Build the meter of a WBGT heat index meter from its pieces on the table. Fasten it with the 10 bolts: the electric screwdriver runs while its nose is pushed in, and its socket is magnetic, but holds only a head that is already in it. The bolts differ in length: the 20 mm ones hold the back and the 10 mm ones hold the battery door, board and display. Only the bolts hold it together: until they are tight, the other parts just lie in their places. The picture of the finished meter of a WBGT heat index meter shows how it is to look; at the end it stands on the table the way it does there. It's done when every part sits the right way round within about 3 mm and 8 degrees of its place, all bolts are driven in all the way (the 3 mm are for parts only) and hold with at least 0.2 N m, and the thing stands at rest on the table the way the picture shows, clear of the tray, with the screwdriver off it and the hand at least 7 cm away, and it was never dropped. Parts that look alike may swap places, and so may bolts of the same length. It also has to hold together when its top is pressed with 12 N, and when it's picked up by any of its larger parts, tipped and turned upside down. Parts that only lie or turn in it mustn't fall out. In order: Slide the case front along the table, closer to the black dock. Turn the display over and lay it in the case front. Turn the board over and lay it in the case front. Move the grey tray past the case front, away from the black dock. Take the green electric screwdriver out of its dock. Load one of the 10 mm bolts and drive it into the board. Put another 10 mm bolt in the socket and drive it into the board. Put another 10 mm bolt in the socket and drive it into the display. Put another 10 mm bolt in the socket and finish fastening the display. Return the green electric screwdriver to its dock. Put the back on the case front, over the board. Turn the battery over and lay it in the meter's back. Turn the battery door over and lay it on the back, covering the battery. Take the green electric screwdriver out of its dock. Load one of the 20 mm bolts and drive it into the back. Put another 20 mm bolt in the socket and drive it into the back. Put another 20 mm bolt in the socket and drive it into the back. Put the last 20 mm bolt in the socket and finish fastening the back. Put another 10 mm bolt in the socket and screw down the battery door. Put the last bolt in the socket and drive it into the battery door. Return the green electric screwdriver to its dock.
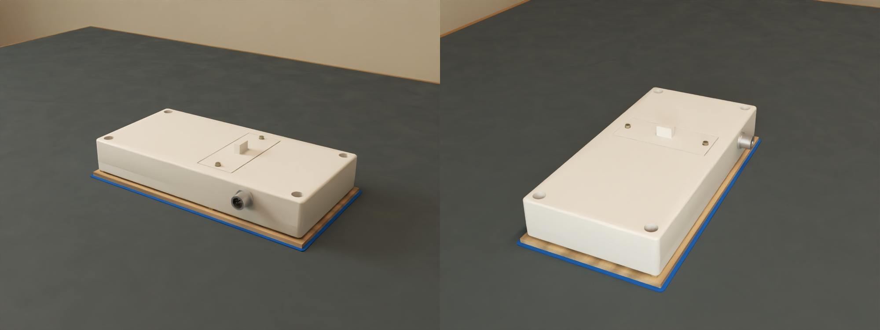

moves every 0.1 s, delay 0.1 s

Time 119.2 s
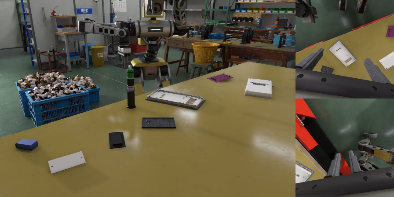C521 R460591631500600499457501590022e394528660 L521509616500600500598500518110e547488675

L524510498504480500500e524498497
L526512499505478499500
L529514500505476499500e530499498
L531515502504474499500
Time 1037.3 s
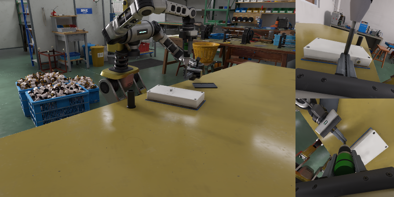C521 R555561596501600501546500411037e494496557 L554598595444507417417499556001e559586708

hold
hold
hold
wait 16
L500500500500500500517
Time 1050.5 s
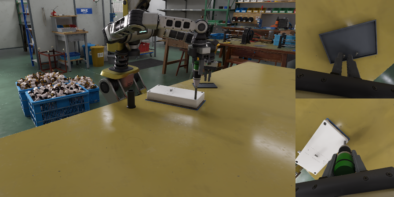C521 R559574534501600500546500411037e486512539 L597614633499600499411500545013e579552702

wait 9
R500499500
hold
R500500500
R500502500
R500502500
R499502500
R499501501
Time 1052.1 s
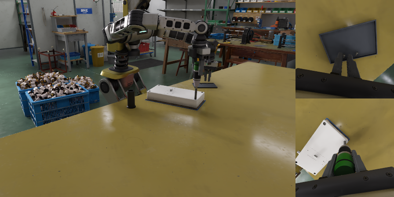C521 R559575534501600500546500411037e486513539 L597614633499600499411500545013e579552702

R499501500
hold
R499500499
R500500499
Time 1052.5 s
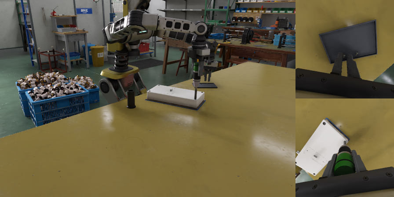C521 R558576534502600500546500411037e486513539 L597614633499600499411500545013e579552702

hold
hold
R500499501
hold
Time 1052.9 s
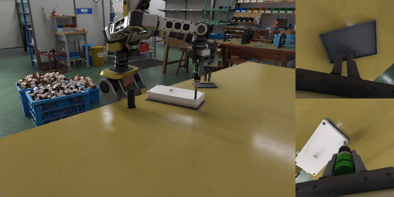C521 R558576534502600501546500411037e486513539 L597614633499600499411500545013e579552702

hold
R500500500
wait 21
R500501500
R500503500
R500505500
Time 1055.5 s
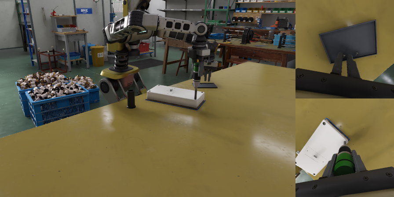C521 R558576534502600501546500411037e486513539 L597614633499600499411500545013e579552702

R500506500
R500506500
hold
R500505500
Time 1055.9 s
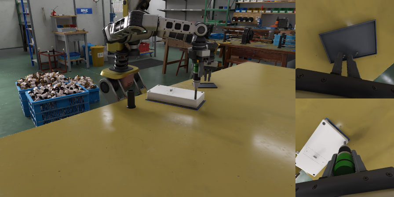C521 R558577534502600500546500411037e486514539 L597614633499600499411500545013e579552702

hold
hold
R500505500
hold
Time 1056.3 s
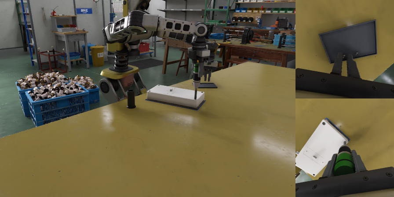C521 R559577534502600500546500411037e486514539 L597614633499600499411500545013e579552702

hold
R500505500
hold
hold
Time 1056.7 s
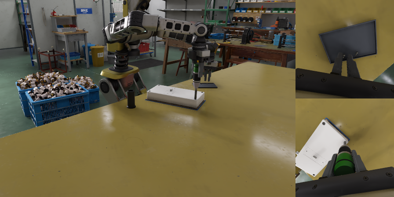C521 R559578534502600500546500411037e486514539 L597614633499600499411500545013e579552702

hold
R500505500
hold
hold
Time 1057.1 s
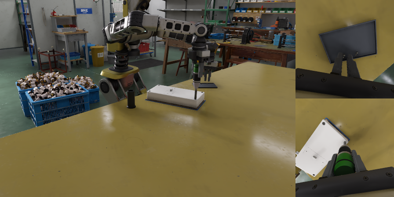C521 R559578534502600500546500411037e486514539 L597614633499600499411500545013e579552702

hold
hold
R500505500
hold
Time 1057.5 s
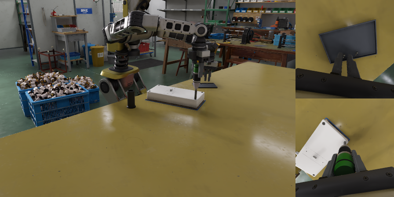C521 R559578534502600500546500411037e486514539 L597614633499600499411500545013e579552702

hold
hold
hold
R500505500
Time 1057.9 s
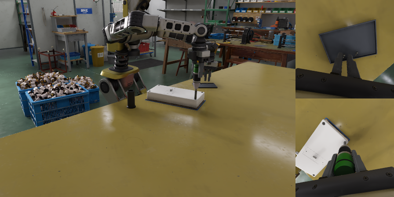C521 R559578534502600500546500411037e486514539 L597614633499600499411500545013e579552702

hold
hold
R500505500
hold
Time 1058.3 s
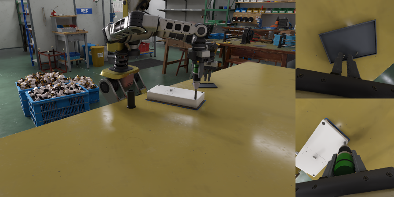C521 R559578534502600500546500411037e486514539 L597614633499600499411500545013e579552702

hold
hold
R500505500
hold
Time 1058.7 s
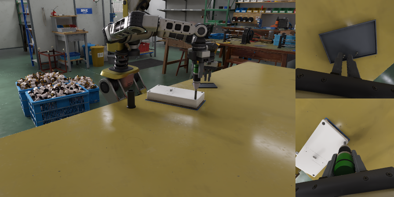C521 R559578534502600500546500411037e486514539 L597614633499600499411500545013e579552702

hold
hold
hold
R500505500
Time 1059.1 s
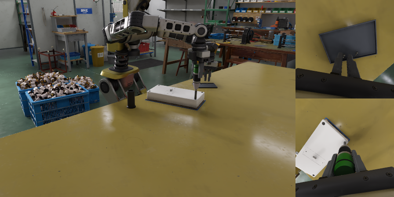C521 R559578534501600500546500411037e486514539 L597614633499600499411500545013e579552702

hold
hold
hold
R500505500
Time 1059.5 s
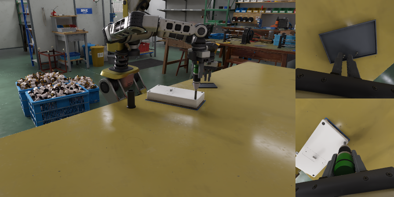C521 R559579534501600500546500411037e486514539 L597614633499600499411500545013e579552702

hold
hold
R500505500
hold
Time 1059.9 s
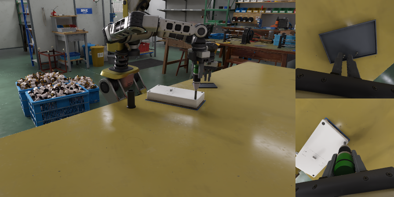C521 R559579534501600500546500411037e486514539 L597614633499600499411500545013e579552702

hold
hold
R499505500
hold
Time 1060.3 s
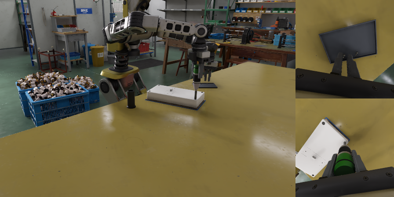C521 R559579534501600500546500411037e486515539 L597614633499600499411500545013e579552702

R500505500
hold
R500505500
hold
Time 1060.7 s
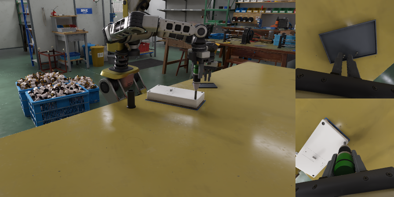C521 R559579534502600500546500411037e486515539 L597614633499600499411500545013e579552702

hold
hold
hold
hold
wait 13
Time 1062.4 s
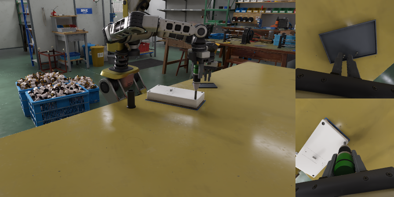C521 R559579534502600500546500411037e486515539 L597614633499600499411500545013e579552702

hold
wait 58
L500501500
L500506500501500500500
L501510500
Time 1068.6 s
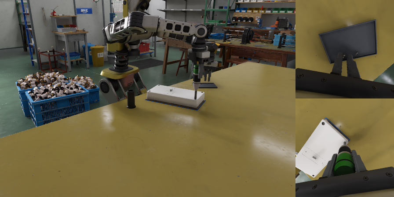C521 R559579534502600500546500411037e486515539 L597614633499600499411500545013e579552702

L501509500
L500507500
L500506500
L500506500
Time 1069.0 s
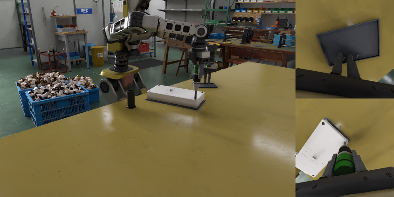C521 R559579534502600500546500411037e486515539 L597618633499600500411499545013e578554702

L501506500
L501505500
L500503500
hold
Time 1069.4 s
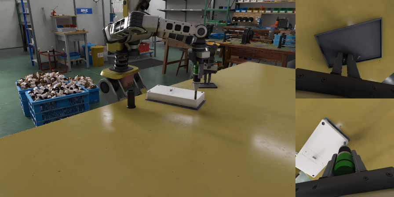C521 R559579534502600500546500411037e486515539 L597620633499600500411499545013e578555702

hold
L501500499501500500487
hold
hold
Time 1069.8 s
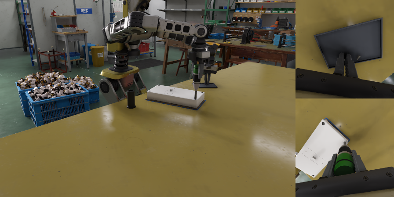C521 R559579534502600500546500411037e486515539 L597620633499600501411499545006e578555701

hold
L500500499
L500497497
L500494494
L500497491
L500501490
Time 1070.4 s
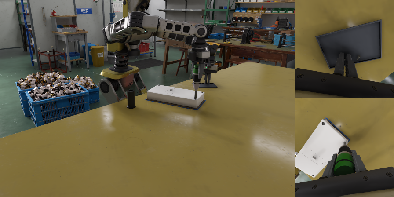C521 R559579534502600500546500411037e486515539 L597618632499600501411499545006e578554700

L500504494
L500505497
L500504499
L500502500500500500514
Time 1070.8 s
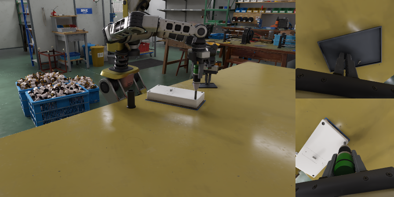C521 R559579534502600500546500411037e486515539 L597620629499600501411499545006e578555697

L501501500500500500512
hold
hold
L500499501500500500496
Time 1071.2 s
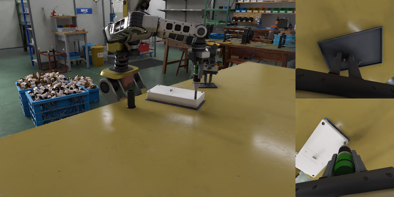C521 R558579534502600500546500411037e486515539 L597620629499600501411499545018e578555697

L502492503
L504485506499500500496
L505485509
L506490510
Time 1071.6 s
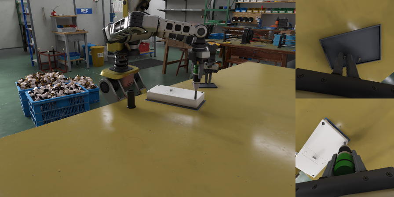C521 R559579534502600500546500411037e486515539 L598616630499600500411500545010e579554699

hold
hold
L500500500
hold
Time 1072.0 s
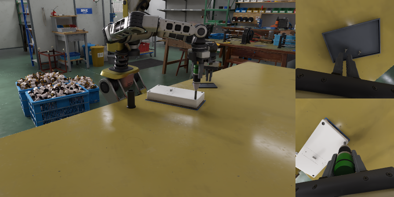C521 R559579534502600500546500411037e486515539 L599614633499600500411500545010e579552702

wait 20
L501501500
R500501500 L500506500500501500500
R500497500 L500510499501502500500
R500493500 L500511499501502500500
R499489500 L500509500
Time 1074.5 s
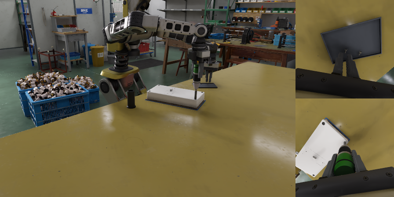C521 R559578534502600500546500411037e486514539 L599616633499600500411499546010e579553701

R499481500 L500507501500501500500
R500478501 L500505500
R501481501 L500505500
R501484500 L499505500
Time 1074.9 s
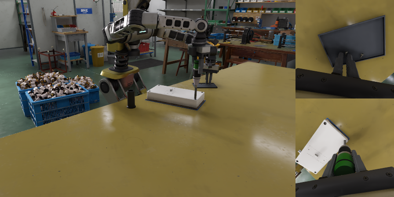C521 R558572534501600501546500411037e485512539 L600619633499600501412499548010e578554701

R500490500 L499504500
hold
hold
L499503500500500501490
hold
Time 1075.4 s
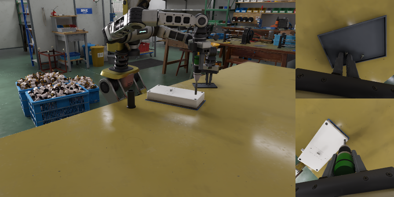C521 R558568534502600500546500411037e486510540 L600620633500600501412499547010e578555701

hold
hold
hold
hold
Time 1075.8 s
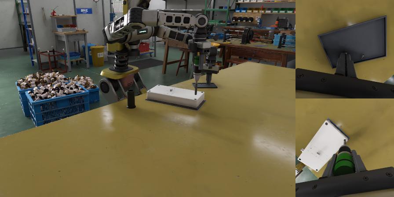C521 R559568534502600500546500411037e486510540 L600620633499600500412499547002e578555701

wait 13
R500496500 L499500501
R500486500 L499492501
R499475503 L499481500499501502500
R499465512 L498472498494505507500
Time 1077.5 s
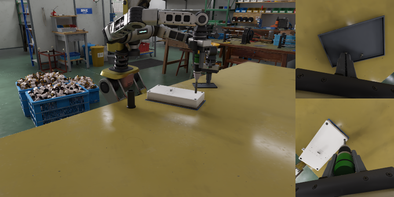C521 R558564534501600500546500411037e486510540 L599618633498600500412498548002e578554701

R498465523e498480509 L494470496489509513500
R497478536 L485472491485511518500
R496492545 L476476487483511520500
R497499549 L471483484481510520500
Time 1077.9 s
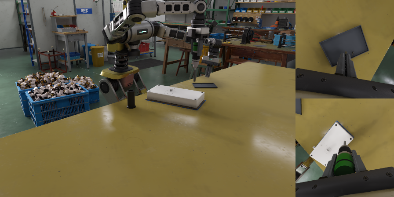C521 R557553546502600500546499411037e484502543 L595605630477596484421491560002e579552704

R497500551 L469488482478508520500
R496501552e504489511 L465491479477505519500e494515510
R496501550 L462493477477502519500
R496501550 L460493475476500518500
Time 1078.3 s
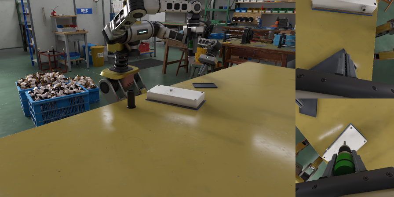C521 R556554568502600500546499411037e485498547 L580600621449576460430491571002e577557708

R496501549 L460493472476497517500
R496501546 L462494468476493517500
R497500539 L465496466477490516500
R498500528 L471499466481488514500
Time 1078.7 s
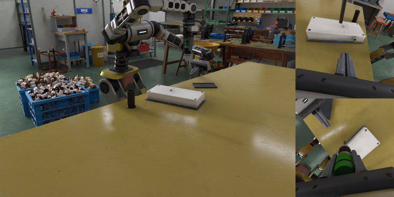C521 R554555589501600500546499411037e489495553 L563598608437541434427498568002e571568711

R499499518 L478500468486488511500
L485501476491491507500
R500499502 L491502486495494504500
L496501494497497502500
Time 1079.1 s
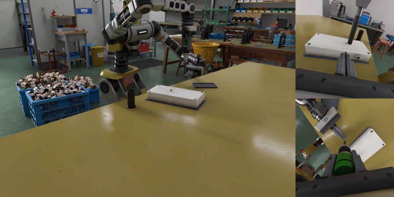C521 R553555595502600500546500411037e492494556 L555598596444519419418499557002e564580709

hold
hold
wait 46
R502503500
R504507501
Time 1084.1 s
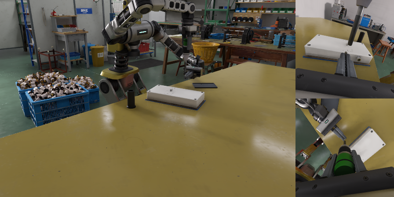C521 R553555595502600500546500411037e492494556 L554598595445517418417499556002e562582709

R504508501
R502506500
R501504500
R500503500
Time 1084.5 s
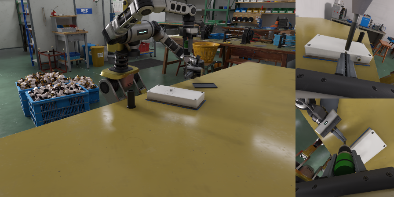C521 R555558596501600501546500411037e493495557 L554598595445517418417499556002e562582709

Re500498501
hold
R500499500
hold
